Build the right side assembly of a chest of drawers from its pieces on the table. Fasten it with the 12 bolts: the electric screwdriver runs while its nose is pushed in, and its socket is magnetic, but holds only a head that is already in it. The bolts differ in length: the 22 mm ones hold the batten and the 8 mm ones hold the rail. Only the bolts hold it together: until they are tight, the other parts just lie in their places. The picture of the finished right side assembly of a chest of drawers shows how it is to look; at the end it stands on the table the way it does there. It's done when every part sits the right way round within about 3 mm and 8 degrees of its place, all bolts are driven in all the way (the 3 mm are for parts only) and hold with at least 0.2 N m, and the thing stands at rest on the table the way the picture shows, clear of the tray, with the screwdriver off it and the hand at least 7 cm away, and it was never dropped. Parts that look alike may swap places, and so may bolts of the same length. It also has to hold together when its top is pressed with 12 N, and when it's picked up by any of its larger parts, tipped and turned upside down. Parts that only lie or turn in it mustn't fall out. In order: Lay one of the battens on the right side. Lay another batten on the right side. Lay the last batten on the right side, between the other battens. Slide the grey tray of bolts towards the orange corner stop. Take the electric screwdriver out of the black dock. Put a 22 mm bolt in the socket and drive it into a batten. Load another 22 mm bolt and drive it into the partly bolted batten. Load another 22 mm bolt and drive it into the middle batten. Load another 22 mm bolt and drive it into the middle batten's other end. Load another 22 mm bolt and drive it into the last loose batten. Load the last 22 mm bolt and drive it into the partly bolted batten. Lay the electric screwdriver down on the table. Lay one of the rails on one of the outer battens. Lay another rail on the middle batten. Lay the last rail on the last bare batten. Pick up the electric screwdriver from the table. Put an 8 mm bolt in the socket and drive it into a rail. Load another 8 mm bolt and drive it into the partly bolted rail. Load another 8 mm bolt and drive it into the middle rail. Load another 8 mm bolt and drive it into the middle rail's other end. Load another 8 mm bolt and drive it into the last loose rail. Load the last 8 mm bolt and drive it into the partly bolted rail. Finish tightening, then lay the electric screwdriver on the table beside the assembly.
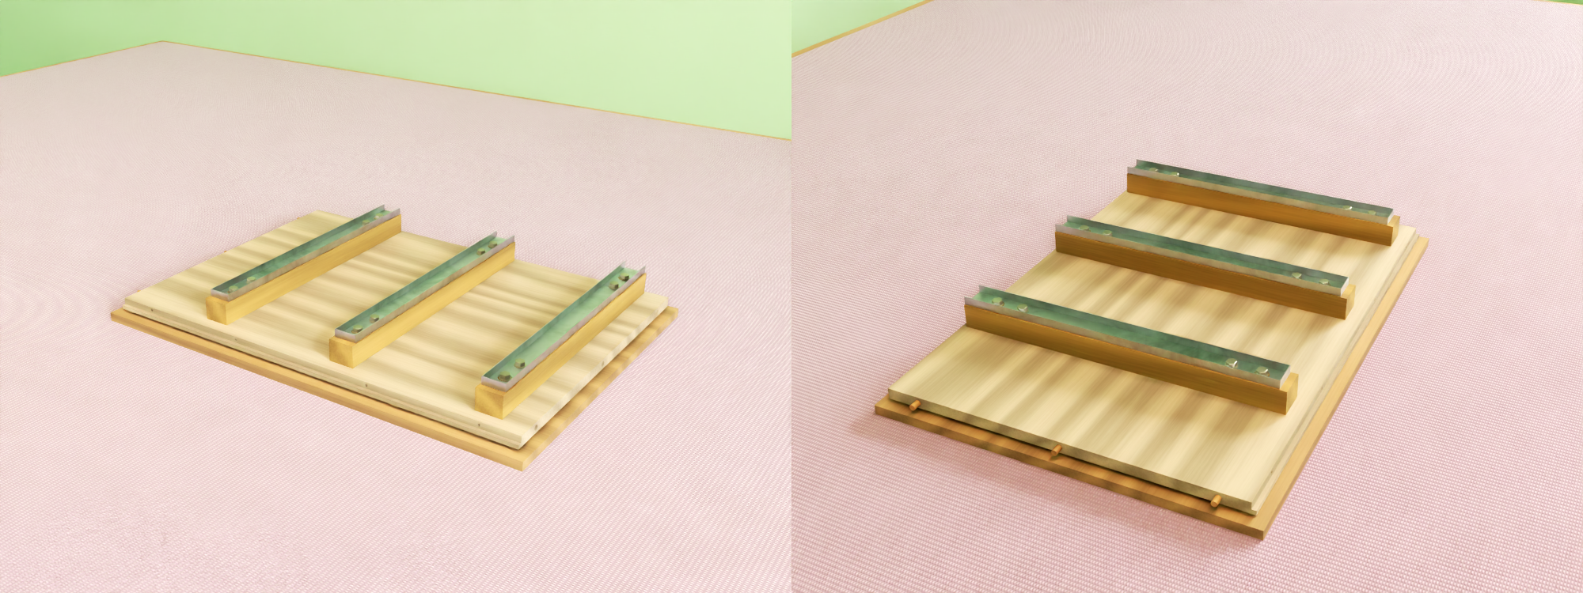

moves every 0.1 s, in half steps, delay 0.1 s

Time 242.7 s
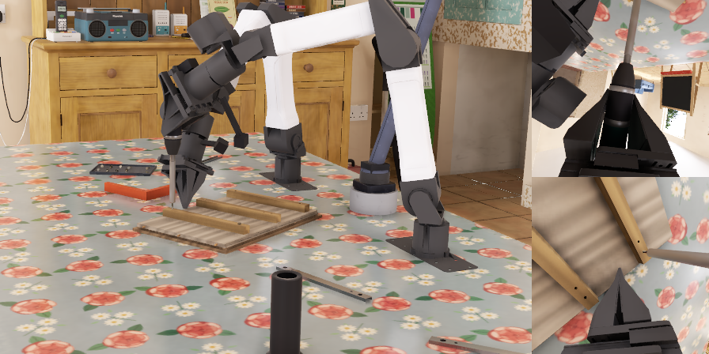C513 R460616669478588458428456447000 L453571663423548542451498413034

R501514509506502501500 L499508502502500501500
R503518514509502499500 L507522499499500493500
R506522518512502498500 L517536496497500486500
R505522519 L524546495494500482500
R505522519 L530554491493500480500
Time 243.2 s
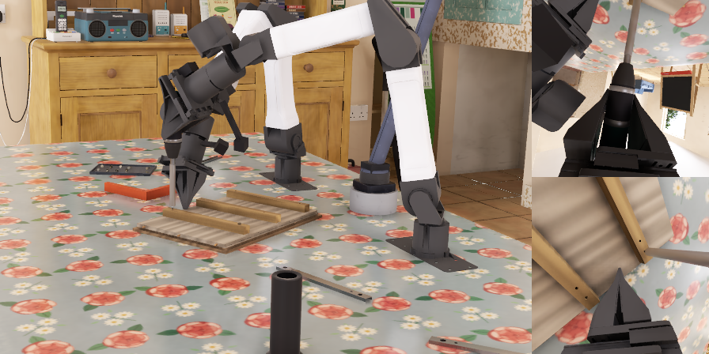C513 R461617669478588458428456447000 L453573663424549542451498413034

L530554491494500478500
L531550489
L530548491
L530550491
hold
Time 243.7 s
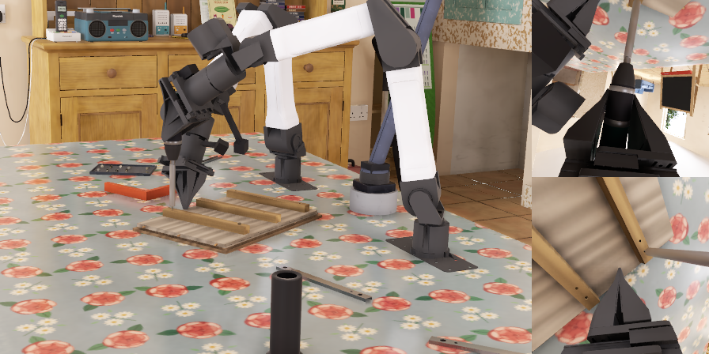C513 R461617669477588458428456447000 L453575663424549542451498413034

hold
hold
hold
L528548490
L531548489
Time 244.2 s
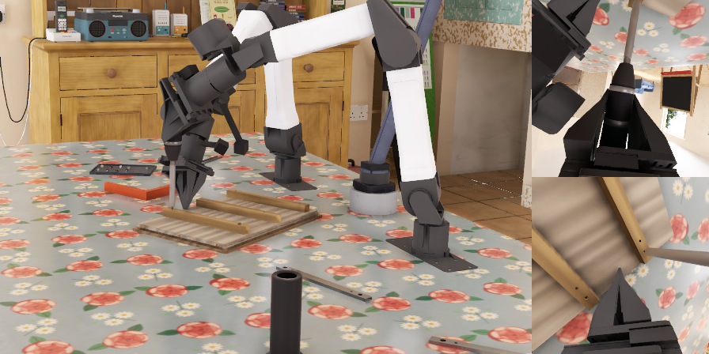C513 R461617669477588458428456447000 L453575663424549542451498413034

hold
hold
L531550489
hold
L529550488
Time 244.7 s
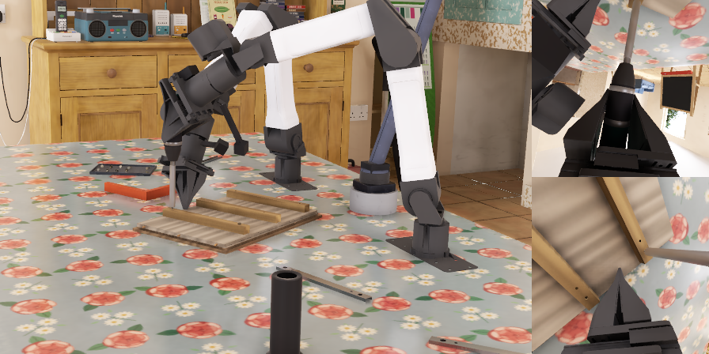C513 R461617669477588458428456447000 L453575663424549542451498413034

hold
hold
L530550491
hold
hold
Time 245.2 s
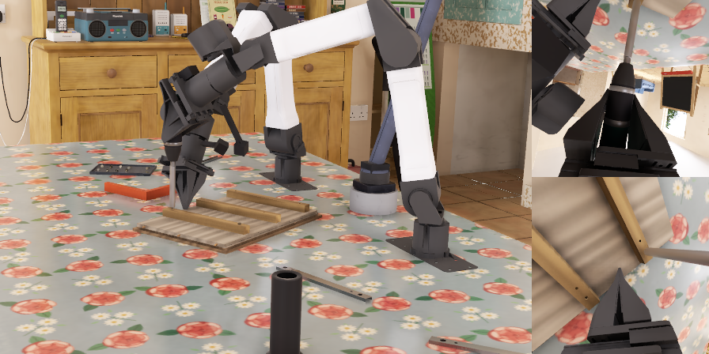C513 R461617669477588458428456447000 L453575663424549542451498413034

hold
L530550491
hold
hold
L529552488
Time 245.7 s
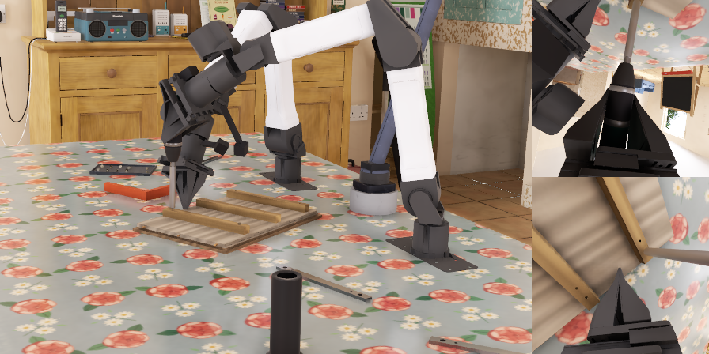C513 R461617669477588458428456447000 L453576663424549543450498413034

hold
hold
hold
hold
hold
